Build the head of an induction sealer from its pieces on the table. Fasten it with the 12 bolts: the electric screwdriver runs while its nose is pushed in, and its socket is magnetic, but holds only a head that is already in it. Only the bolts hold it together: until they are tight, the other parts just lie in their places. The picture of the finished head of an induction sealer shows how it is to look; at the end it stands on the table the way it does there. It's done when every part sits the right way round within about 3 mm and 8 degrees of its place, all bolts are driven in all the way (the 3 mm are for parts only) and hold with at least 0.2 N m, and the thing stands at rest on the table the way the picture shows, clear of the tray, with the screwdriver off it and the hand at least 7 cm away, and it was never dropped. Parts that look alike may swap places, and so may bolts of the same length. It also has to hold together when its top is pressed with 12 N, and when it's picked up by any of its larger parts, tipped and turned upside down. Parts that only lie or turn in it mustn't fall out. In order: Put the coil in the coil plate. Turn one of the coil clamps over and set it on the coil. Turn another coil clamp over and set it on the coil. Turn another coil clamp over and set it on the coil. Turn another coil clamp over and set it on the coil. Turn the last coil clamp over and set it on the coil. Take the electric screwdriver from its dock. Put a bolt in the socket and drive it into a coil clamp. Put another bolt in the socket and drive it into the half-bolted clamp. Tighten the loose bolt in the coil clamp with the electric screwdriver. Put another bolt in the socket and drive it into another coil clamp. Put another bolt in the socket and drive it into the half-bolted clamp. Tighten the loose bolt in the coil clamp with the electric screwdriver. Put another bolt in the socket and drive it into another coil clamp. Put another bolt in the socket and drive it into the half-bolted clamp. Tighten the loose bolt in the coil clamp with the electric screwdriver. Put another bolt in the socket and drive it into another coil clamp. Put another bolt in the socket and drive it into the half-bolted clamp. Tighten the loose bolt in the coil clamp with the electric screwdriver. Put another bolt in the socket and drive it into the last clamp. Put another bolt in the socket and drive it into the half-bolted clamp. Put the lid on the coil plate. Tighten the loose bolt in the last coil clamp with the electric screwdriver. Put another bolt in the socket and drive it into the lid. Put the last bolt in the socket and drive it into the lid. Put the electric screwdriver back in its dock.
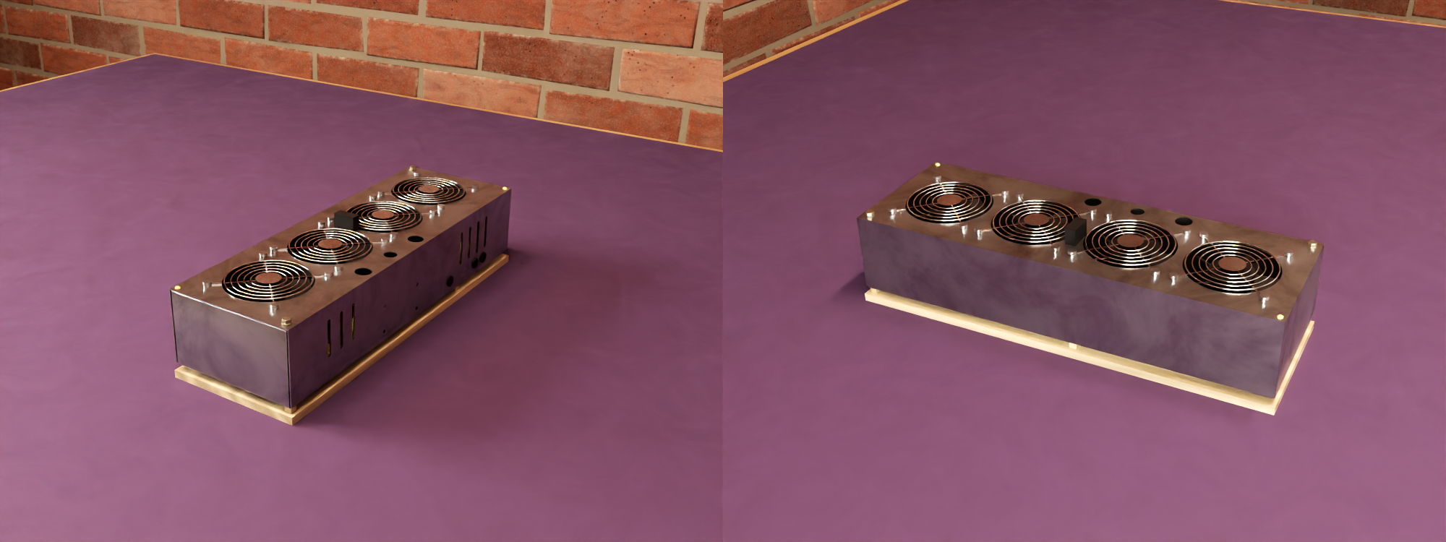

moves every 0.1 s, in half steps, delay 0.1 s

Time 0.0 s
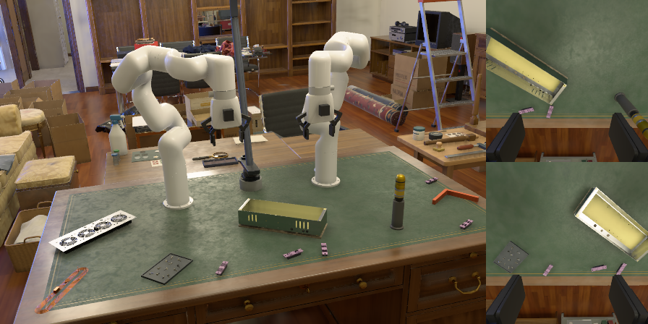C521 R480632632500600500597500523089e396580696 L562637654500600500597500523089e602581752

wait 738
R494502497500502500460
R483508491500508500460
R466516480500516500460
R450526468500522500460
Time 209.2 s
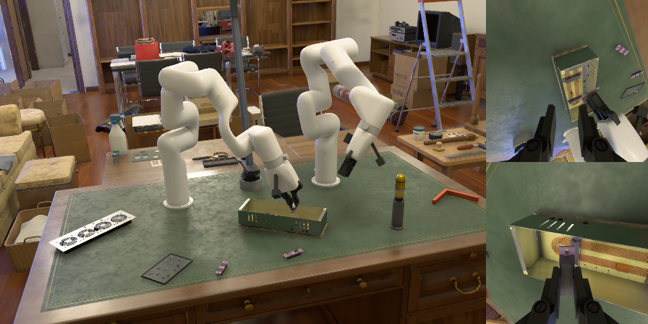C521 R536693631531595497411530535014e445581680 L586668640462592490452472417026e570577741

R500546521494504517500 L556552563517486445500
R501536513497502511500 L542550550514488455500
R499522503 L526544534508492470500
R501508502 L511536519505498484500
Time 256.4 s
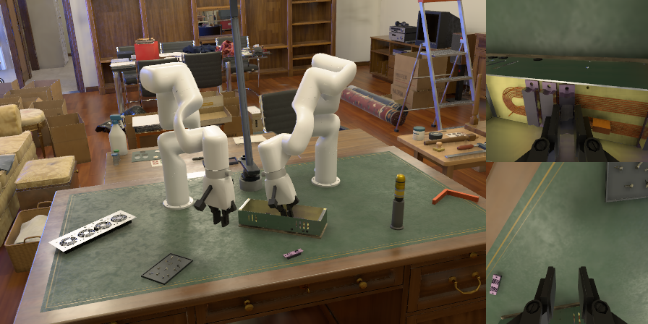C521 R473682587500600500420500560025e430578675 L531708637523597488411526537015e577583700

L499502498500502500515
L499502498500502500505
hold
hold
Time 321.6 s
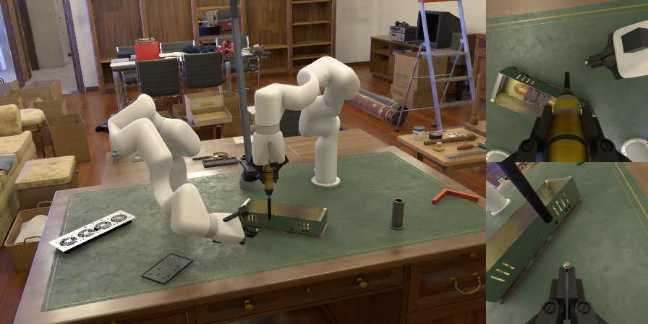C521 R498700597580541544531535412001e404606637 L513654603500600500401500488033e579591687

R524498505474484471500
R531500510472484470500
R541498516471484468500
R544496521479488480500
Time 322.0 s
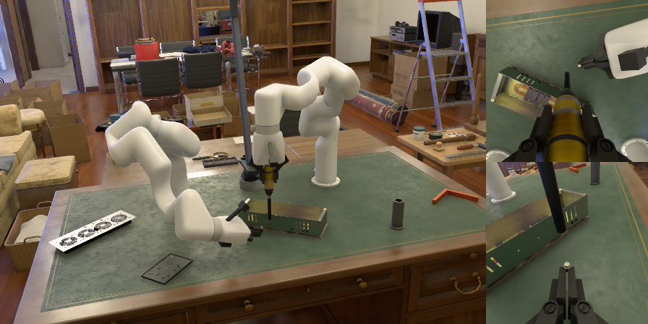C521 R504700599582533547546509412001e401613633 L513654603500600500401500488033e579591687

R531496515491496492500
R518496511
hold
R499500498
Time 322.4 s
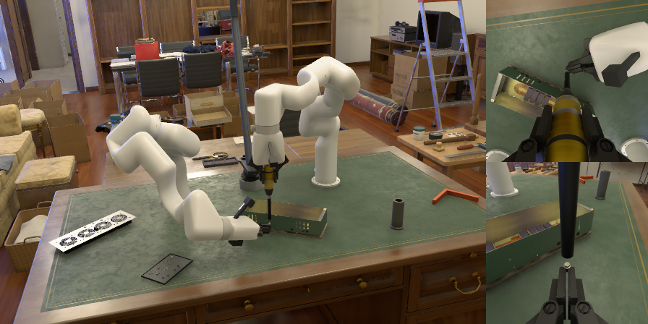C521 R510699602583530548550500413001e402614633 L513654603500600500401500488033e579592687

L500498500
hold
hold
hold
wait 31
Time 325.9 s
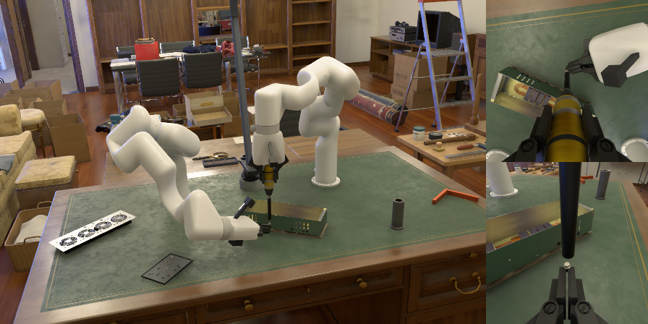C521 R510699602583530547550500413001e402614633 L513654603500600500401500488033e579592687

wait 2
L500504500
L499514503
L501518502
L501514502
R500498500 L500506500
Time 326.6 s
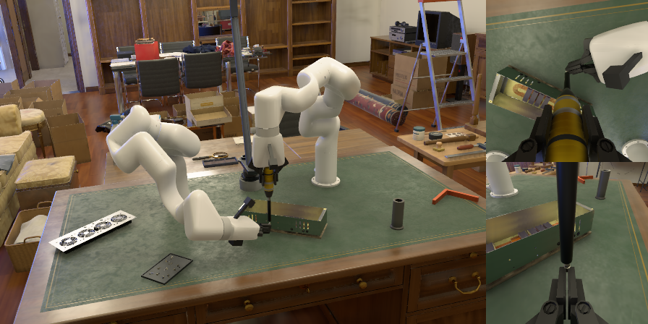C521 R510699602583530547550500413001e402614633 L513657603500600500401500488033e580592687

L499506503
hold
L500502500
L498502501
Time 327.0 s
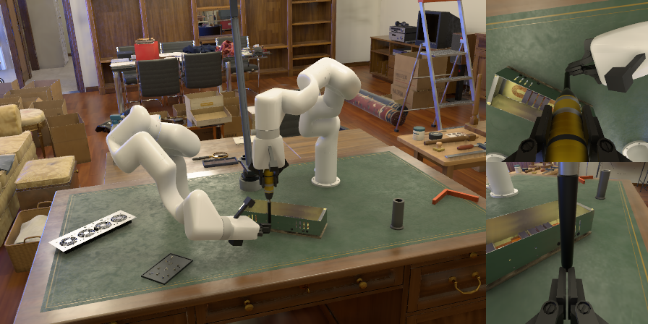C521 R510699602583531547550500413001e402614633 L513658603499600500401499488033e580591687

hold
hold
hold
hold
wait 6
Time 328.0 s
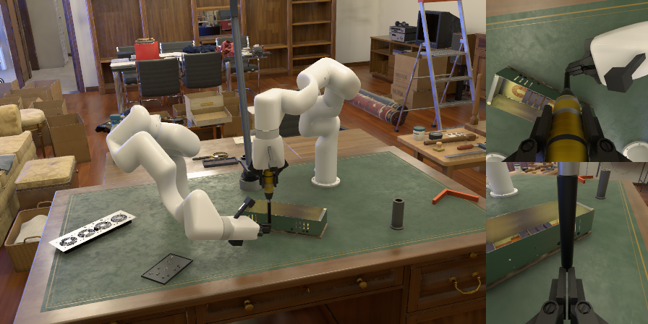C521 R510699602583531547550500413002e402613633 L513658603500600500401500488033e580591687

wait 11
L500500500501508502500
L500500500500526500500
L500500500500544500500
L498500501500554500500
L498498501501562502500e515508489
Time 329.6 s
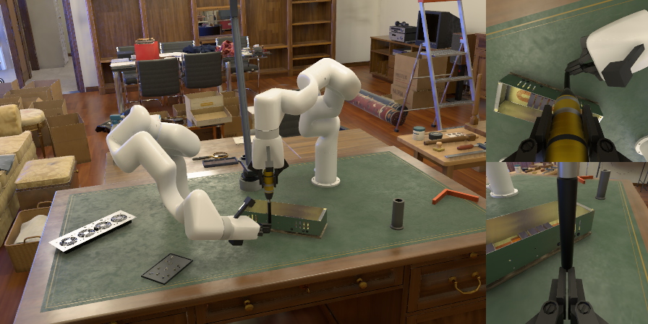C521 R510699602583531547550500413002e402613633 L513658603500600500400500510033e581592686

L498498501501568502500
L497498499501556502500
L499498498501514502500
L500498500501496502500
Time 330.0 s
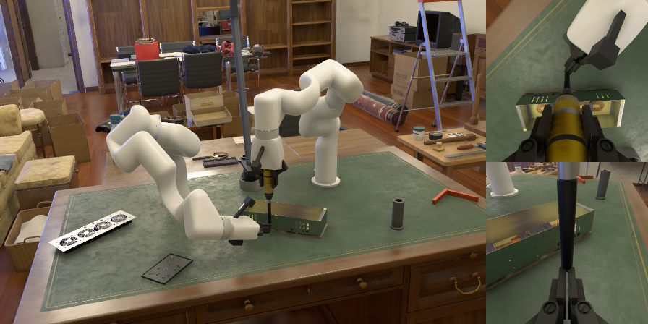C521 R510699602583531547550500413002e402613633 L513658603500600500412500548033e582593684

L500498500501522502500
L498498501500558500500
L498498501500574500500
L498498501501576502500
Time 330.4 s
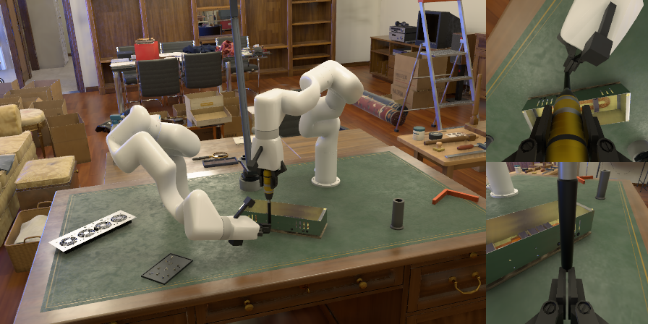C521 R510699602583530547550500413002e402614633 L513658603500600499425500566033e583594684

L500498500501578502500e517514486
L500498500501564502500
L500500500501522502500
L500500500501490502500
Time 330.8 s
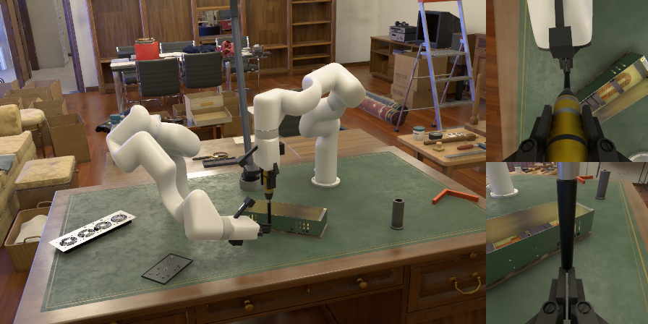C521 R510699602583530547550500413002e402613633 L513658603500600499464500593033e585596682

L498498501
L498496501
hold
L500496500501502502500
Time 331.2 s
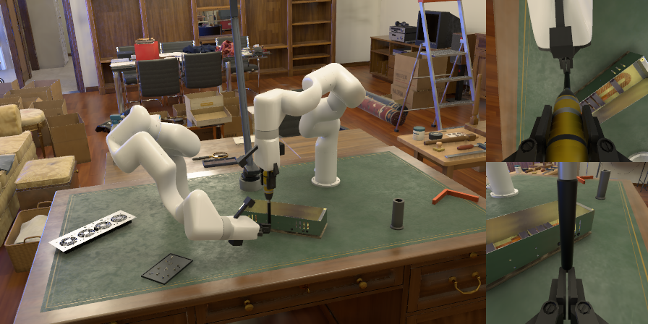C521 R510699602583530547550500413002e402614633 L513658604500600499458500591033e585595682

hold
L498498501501500502500
L498498501
hold
hold
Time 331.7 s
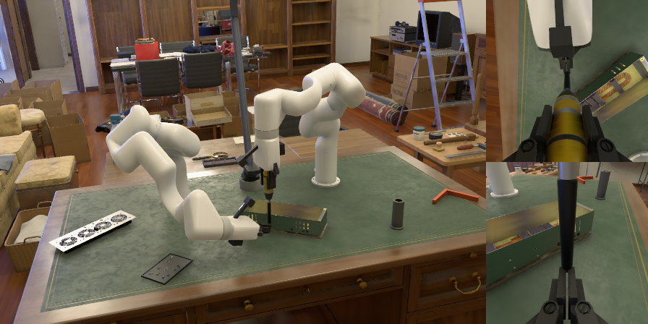C521 R510699602583530547550500413002e402614633 L513658603499600500458500591033e585595682

hold
hold
hold
hold
L500496500
hold
L499494498
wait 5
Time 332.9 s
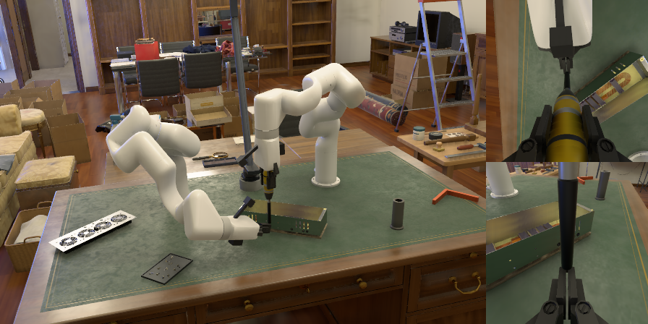C521 R510699602583530547550500413002e402614633 L513658603499600500458500591033e585596682

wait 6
L498498501
L498500501
hold
R501502502500500500514 L500500500
R503502501500500500510
hold
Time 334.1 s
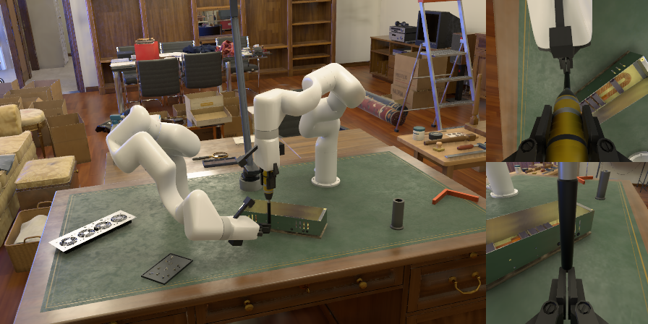C521 R510699602583530547550500413010e402614633 L512658603499600500458500591033e585596682

hold
hold
hold
hold
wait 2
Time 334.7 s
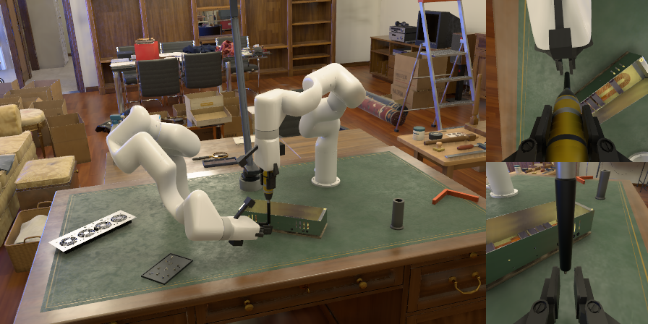C521 R510699602583530547550500413016e402614633 L513658603499600500458500591033e585596682

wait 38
Le486488512
Le469476527
L498498501e460470534
L501498502499500498500e460474534
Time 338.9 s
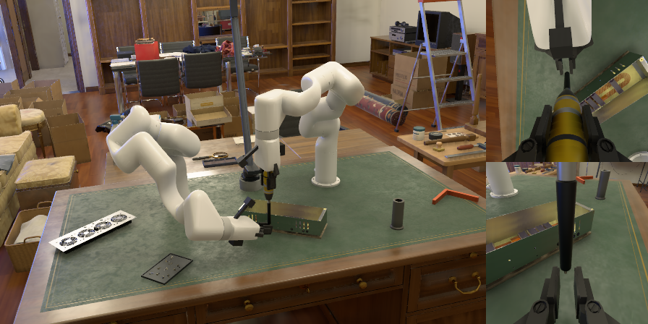C521 R510699602583530547550500413016e402614633 L512658603499600500458499591033e580592686

Le460478532
L500496500e462482531
Le463486528
Le464490525
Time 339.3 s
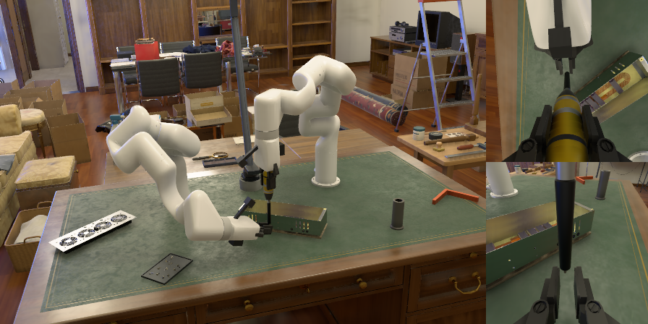C521 R510699602583530547550500413016e402614633 L512658604499600500458499591033e572589692

Le467492523
hold
Le487496510
hold
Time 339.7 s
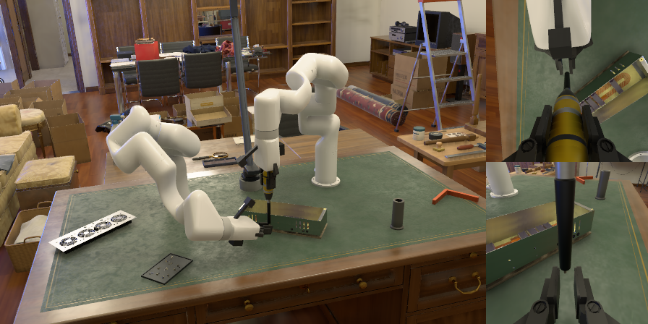C521 R510699602583530547550500413016e402614633 L513658603499600500458500591033e568588695

hold
hold
hold
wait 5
R493500495 L500492500
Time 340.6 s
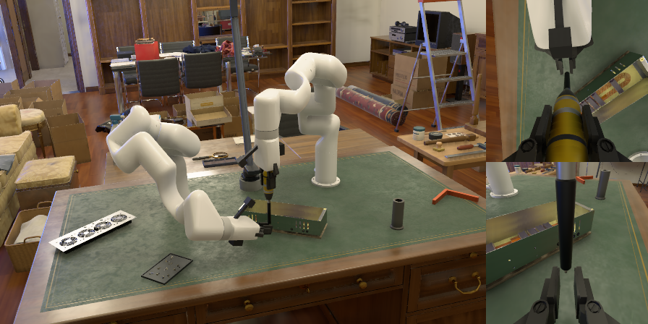C521 R510699602583530547550500413016e402614633 L513658603499600500458500591033e567587695

R480502488 L500480500
R466504480 L506474506
R457504476 L517478518
R460500479502500503500 L533490534
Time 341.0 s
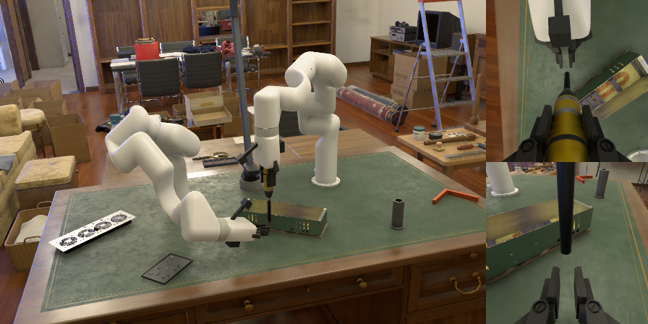C521 R505700599583530547550500413016e400614633 L513655604499600500458500591033e568586697

R467498482507504508500 L545496548
R472494491513506518493 L550496552
R457498490522512531500 L550498557
R443498484532520544500 L548500553
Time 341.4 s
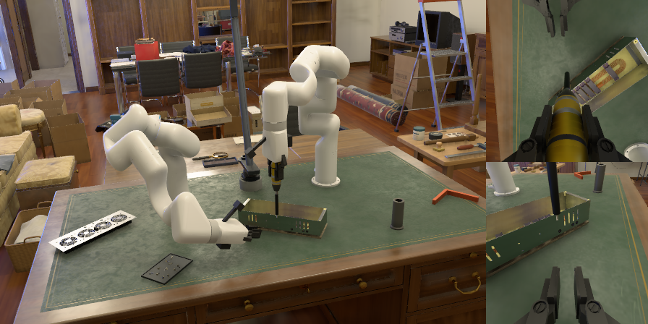C521 R498699596581535546546509412016e400610636 L522654614499600500458500591033e573580709

R429502485539528556500 L547500551
R423502481541532560500 L543502547
R422502480540538563500 L540504546
R421504478539542561500 L538506543
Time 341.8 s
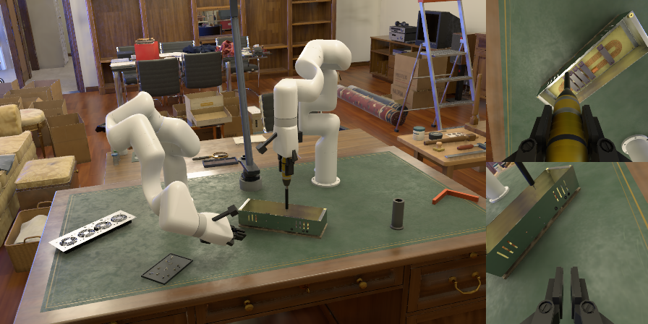C521 R483699592574553542517546413008e406598643 L531655624499600500458500591033e577576721

R424502479536546560500 L538510543
R419504479533550559500 L541518544
R420502481532552560500 L543528547
R423502481527554556500 L537538541499500498500
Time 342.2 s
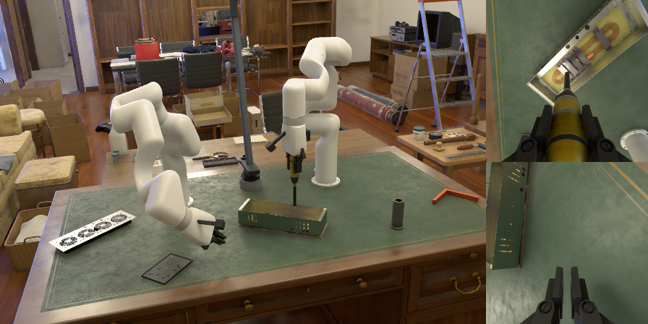C521 R467700588560572535465563430008e411591650 L539658633499600500458500591033e579575732

R422502480524558555500 L528548530
R421500478520562555500 L517548518
R421502482517564555500 L509536508
R421504482512566550500 L501518502
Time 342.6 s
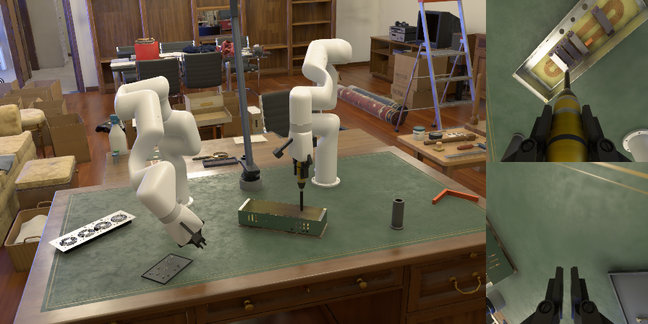C521 R451700584542587527421550465008e416587656 L544667639500600499458501591033e580575735

R418504480510570550500 L500508500
R422502480505568545500
R426502479501568543500
R429502480499566539500
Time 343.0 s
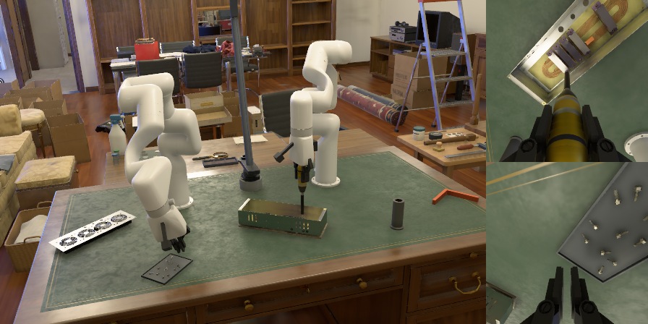C521 R435701580522596516403521512008e419584659 L545669639500600499458501591033e580575735

R440506483498556533500
R455508486496542525500
R474516494497524515500
R487518501498512508500
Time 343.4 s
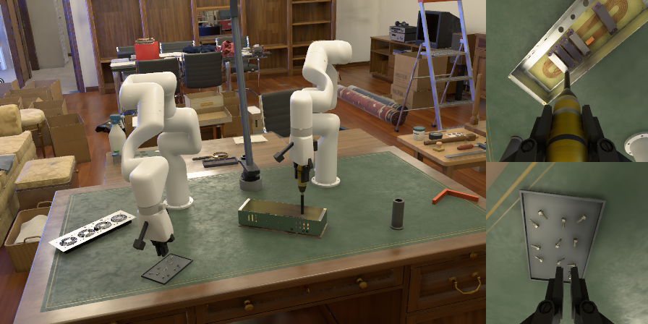C521 R424702576507599509411502546008e420584660 L545669639500600499458501591033e580575735

hold
hold
hold
hold
